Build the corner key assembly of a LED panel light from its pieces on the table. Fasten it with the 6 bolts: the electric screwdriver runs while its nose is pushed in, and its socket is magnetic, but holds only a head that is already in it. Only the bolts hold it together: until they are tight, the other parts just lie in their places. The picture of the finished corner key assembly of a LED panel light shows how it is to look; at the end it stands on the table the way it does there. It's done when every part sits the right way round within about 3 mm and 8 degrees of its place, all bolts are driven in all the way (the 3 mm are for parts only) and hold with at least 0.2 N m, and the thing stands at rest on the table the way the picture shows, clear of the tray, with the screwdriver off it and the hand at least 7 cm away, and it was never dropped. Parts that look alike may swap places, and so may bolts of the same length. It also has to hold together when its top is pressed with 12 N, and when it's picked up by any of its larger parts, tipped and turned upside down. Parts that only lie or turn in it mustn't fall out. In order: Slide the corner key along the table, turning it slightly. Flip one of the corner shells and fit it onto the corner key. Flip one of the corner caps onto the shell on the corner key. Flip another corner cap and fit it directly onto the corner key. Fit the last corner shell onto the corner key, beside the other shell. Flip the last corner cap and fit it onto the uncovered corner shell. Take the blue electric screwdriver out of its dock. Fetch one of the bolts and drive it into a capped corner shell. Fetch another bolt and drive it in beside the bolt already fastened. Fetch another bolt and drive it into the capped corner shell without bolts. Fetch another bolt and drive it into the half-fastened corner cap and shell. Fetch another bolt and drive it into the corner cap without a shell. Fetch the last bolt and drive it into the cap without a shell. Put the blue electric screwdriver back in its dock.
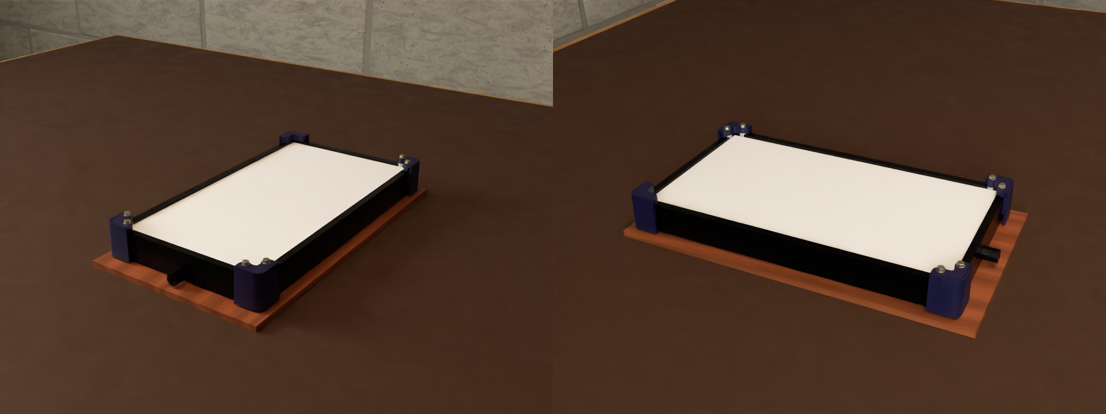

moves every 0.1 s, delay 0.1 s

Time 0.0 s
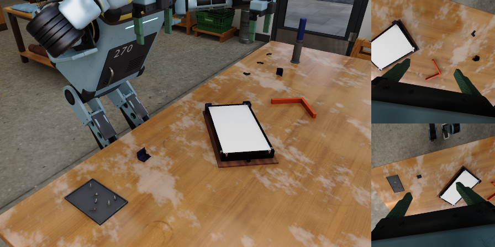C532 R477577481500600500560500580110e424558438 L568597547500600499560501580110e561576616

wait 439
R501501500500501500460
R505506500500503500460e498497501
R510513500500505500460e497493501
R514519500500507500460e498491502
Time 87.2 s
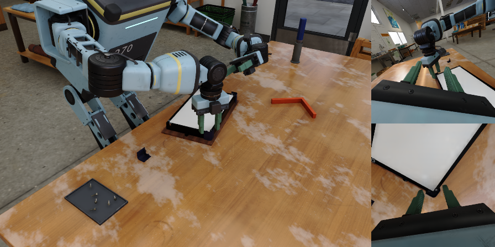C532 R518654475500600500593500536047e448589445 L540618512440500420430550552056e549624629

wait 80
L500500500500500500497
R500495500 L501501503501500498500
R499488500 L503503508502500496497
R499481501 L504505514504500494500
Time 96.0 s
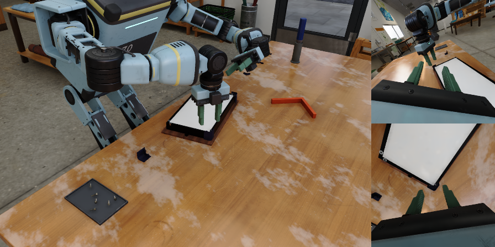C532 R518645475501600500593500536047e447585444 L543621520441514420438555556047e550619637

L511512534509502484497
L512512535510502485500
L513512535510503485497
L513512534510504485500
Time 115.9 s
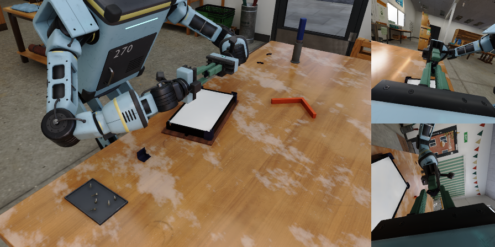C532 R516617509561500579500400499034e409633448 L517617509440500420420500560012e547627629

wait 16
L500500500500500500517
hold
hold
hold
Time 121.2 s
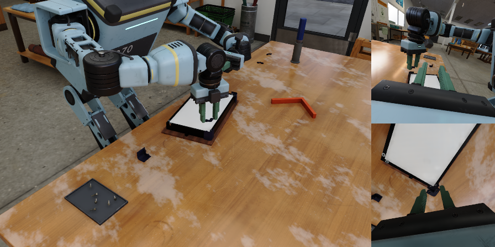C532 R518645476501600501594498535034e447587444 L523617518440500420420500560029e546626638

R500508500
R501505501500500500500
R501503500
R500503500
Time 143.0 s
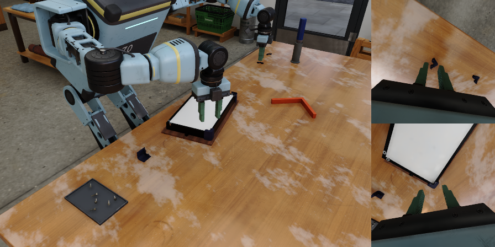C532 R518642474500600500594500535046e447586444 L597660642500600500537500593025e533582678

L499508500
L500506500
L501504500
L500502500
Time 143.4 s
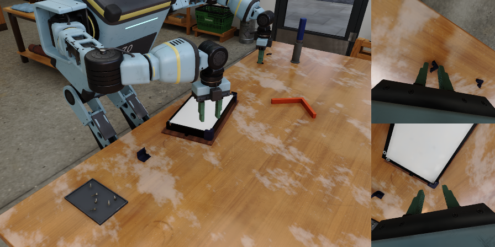C532 R518642474500600500594500535046e447586444 L597662642500600500537500593025e533583678

L500501500
hold
hold
L500500500500500500497
L500500500500500500496
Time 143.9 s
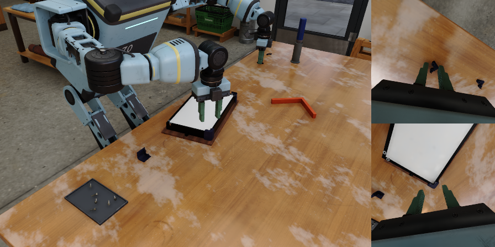C532 R518642474500600500594500535046e447586444 L597663642500600500537500593023e533583678

hold
L500500500500500500497
hold
L500500500500500500497
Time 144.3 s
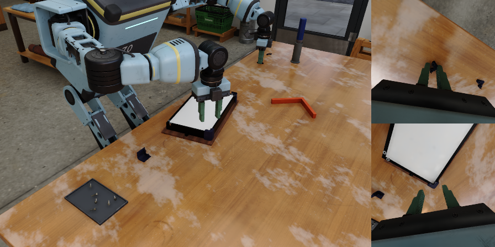C532 R518642474500600500594500535046e447586444 L597663642500600500537500593018e533583678

hold
L500500500500500500497
hold
L500500500500500500497
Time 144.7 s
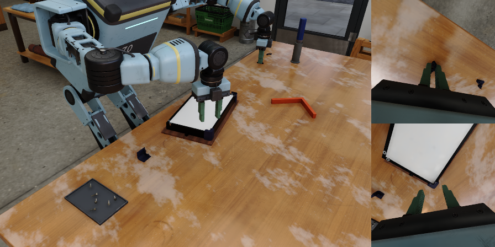C532 R518642474500600500594500535046e447586444 L597663642500600500537500593012e533583678

hold
L500501501500500500497
hold
hold
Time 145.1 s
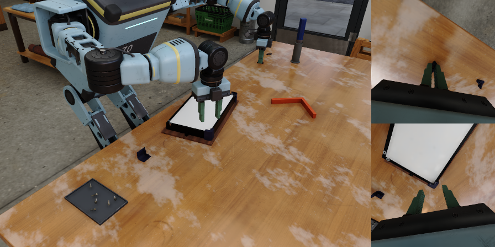C532 R518642474500600500594500535046e447586444 L597663642500600499537501593008e533583678

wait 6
L500498500
L500493500
L501487499
L500482499
L500480500
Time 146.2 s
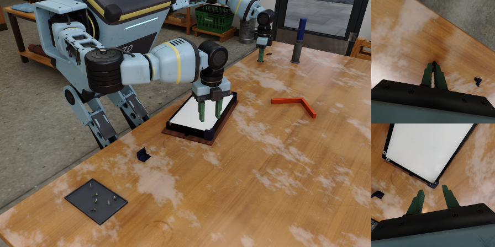C532 R518642474500600500594500535046e447586444 L597660642500600500537500593008e533582678

L500482500
L500485500
L500490500
L500494500
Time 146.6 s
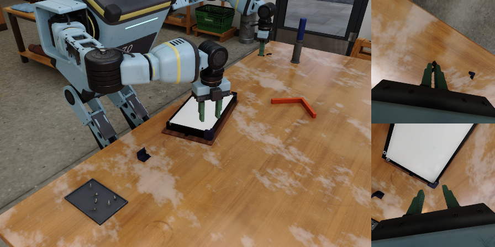C532 R518642474500600500594500535046e447586444 L597652642500600500537500593008e532579679

L500497500
hold
hold
hold
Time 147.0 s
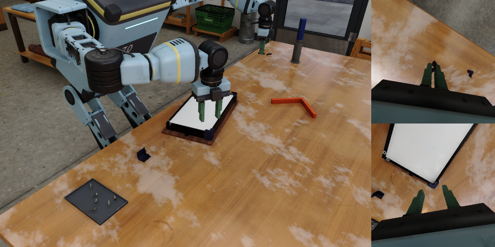C532 R518642474500600500594500535046e447586444 L597650642500600500537500593008e531578679

hold
B500504500
B500509500
B500514500
B500519500
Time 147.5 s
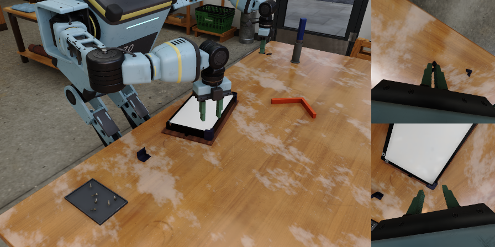C532 R520642476500600500594500535046e448586446 L598650644500600500537500593008e532578680

B500524500
B500528500
B500531500
B500534500
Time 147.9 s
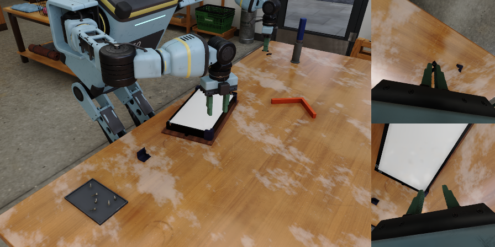C532 R528642487500600500594500535046e457586457 L606650654500600500537500593008e541578691

B500536500
B500535500
B500535500
B499534500
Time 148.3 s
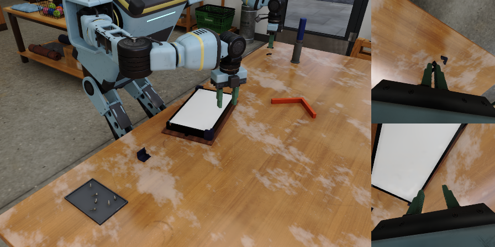C532 R536642498500600500594500535046e464586466 L614650665500600500537501593008e548578701

B499532500
B500530500
B500527500
B500523500
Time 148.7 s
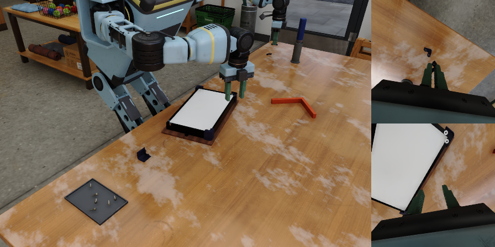C532 R545642510500600499594500535046e474586480 L624650678500600500537501593008e558578715

B500518500
B500512500
B500506500
hold
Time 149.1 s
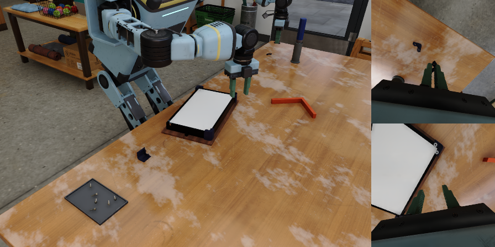C532 R549642515500600499594500535046e478586485 L627650683500600499537501593008e561578719

hold
hold
hold
hold
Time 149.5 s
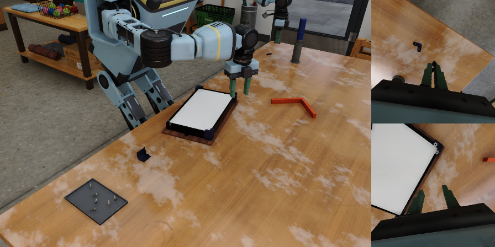C532 R548642515500600500594500535046e477586485 L627650682500600500537500593008e561578719

hold
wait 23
R500499502501500499500 L498499497499501501500
R501498504503500498500 L495498492497503502500
R501497507506500496500 L492497486496505503500
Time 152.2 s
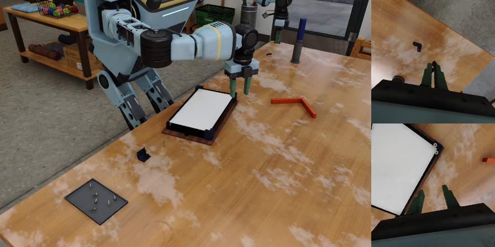C532 R549642515501600501594498535046e477586484 L626650681499600498538502592008e561578719

R501497511508500494500 L489495480494506504500
R502496514511499492500 L486494474491508505500
R502494516513499491500 L483493470490509506500
R502492518514500490500 L481492467488510506500
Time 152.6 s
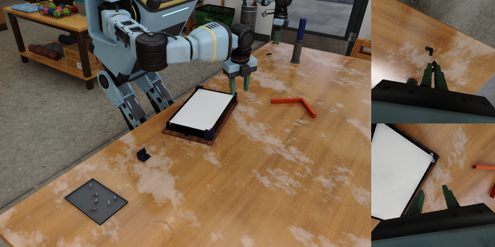C532 R549641520510599512593487535046e473588482 L622648674493599490546512588008e562579719

R502491519514500489500 L479492464487512506500
R502491519515499488500 L479491464486512506500
R502491520515499489500 L480490464486511506500
R503491520515500489500 L480490464486511505500
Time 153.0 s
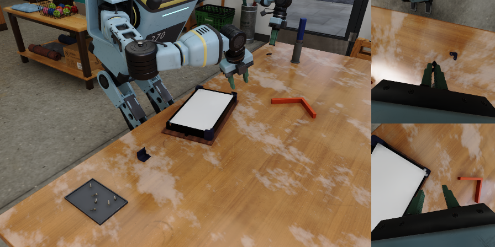C532 R550637528525591533588464530046e466594479 L613645658481595474558532575008e563580718

R503490519515500489500 L480491464485511505500
R502490519515499488500 L480490464485510504500
R502490519515499488500 L480490463485510504500
R501490518515500489500 L480490464484509503500
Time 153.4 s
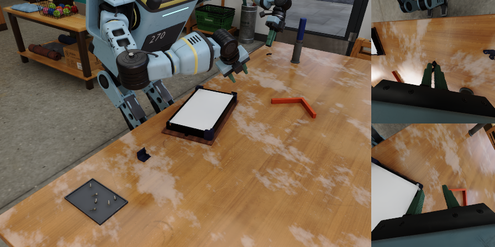C532 R552632537540576552580444521046e459601478 L604640642469585458566551555008e564584717

R502490519515500489500 L480490464484509503500
R502489518515499488500e489518503 L480490465484509502500
R502489518515499488500 L480490464483509502500
R502489518515500489500 L480489465483508502500
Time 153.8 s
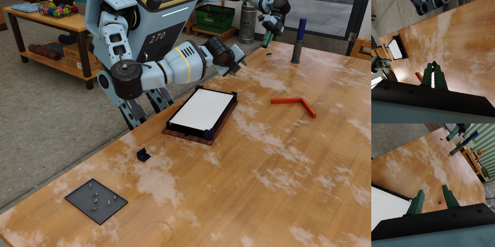C532 R552628545551554567569428507046e454609479 L595636626458572445570564531008e567589714

R501489518515500489500 L480489465483507501500
R501488518515500488500 L480489466483506501500e505513492
R501489518515500488500 L480489466482506501500
R502490518514500489500 L481488465482506500500
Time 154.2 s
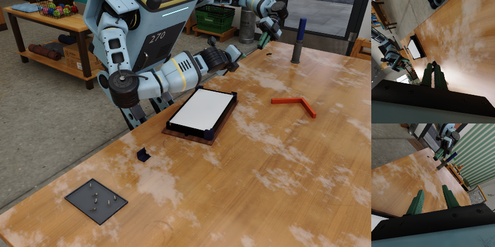C532 R553623552558528576555417489046e451620483 L586631611450555433570571506008e569596711

R504490518513499490500 L481489465482505500500
R506492518510499492500 L480489465482504500500
R507494517507500495500 L481490466482504499500
R507496514504501497500 L481489466482503499500e503526481
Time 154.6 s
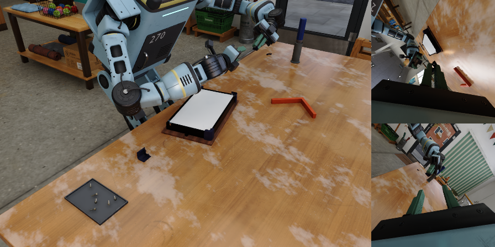C532 R555619560560505580542413474046e451632491 L577626596444536425570569481008e571606705

R506499510 L481489466482503500500
R505500508 L482489468482502499500
R504500505 L485490472484501499500
R502500504 L488492478488501499500
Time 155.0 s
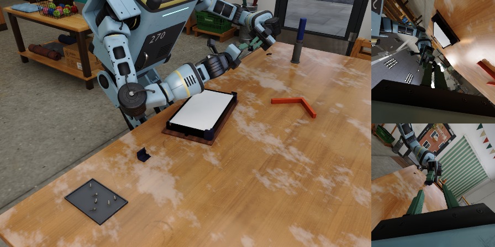C532 R558618565560500580540413470046e455635494 L568621581441515421569560459008e571619695

R502500503 L491494483491500500500e499513486
L493496488493500500500
L495497492495500500500
L497498494497500500500
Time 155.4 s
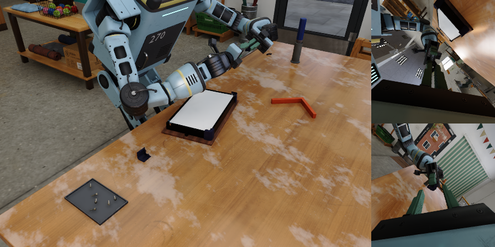C532 R559617567560500580540413470046e456634494 L564618573440503420569552450008e571626689

L498499496498500500500
L498499497
L499499498499500500500
hold
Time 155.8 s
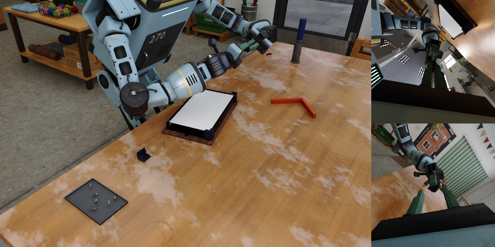C532 R559618567560500580540413470046e456634494 L563618571440500420569551448008e570628687

hold
hold
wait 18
R502500502501499500500
R505500505
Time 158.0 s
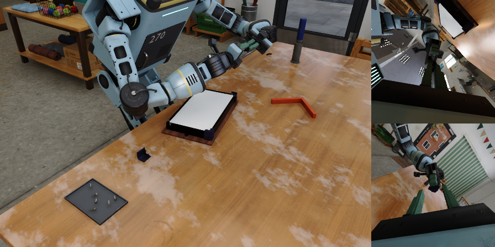C532 R559618567560500580540413470046e456634494 L563617571440500420569550448008e570628687

R507500507501500500500
R507499507
R505500505
R503500503
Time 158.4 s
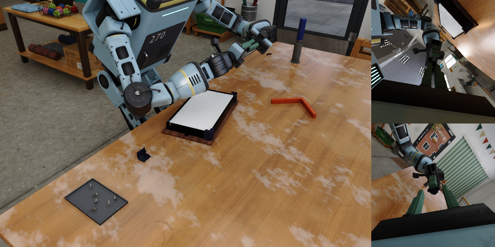C532 R561617570560499580540414469046e460635496 L563617571440500420569550448008e570628687

R502500503
R502500503
R502500502
hold
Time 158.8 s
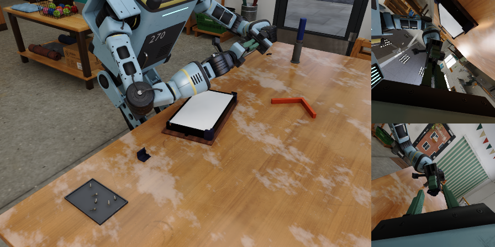C532 R562618571560499580540414469046e460635497 L563617571440500420569550448008e570628687

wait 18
R500500499
hold
hold
R500500500500500500497
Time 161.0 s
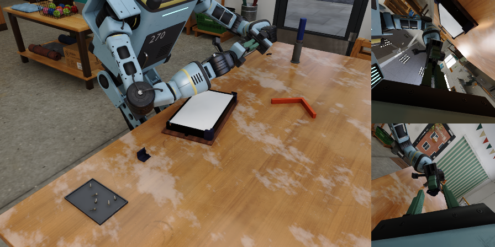C532 R563617571560499580540414469046e461635497 L563617571440500420569550448008e570628687

R500500500500500500496
R500500500500500500497
hold
R500500500500500500497
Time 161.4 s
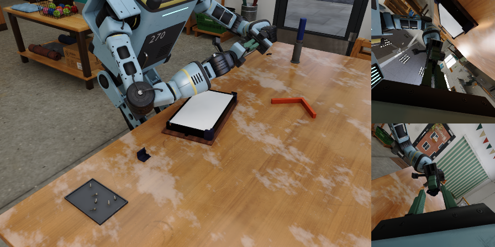C532 R563618571560499580540414469040e461635497 L563617571440500420569550448008e570628687

hold
R500500500500500500497
hold
R500500500500500500497
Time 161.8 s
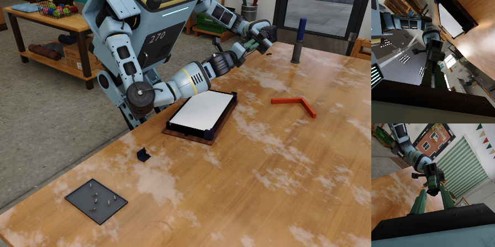C532 R563618571560499580540414469034e461635497 L563617571440500420569550448008e570628687

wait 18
L499500500500500500521
hold
hold
hold
